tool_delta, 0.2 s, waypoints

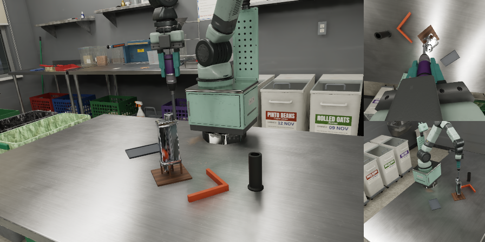R -46 124 923, 0 100 0, -99 0 17, 32. Camera 480, -3 29 96, 100 9 0

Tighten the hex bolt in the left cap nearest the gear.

R500500503500500500490
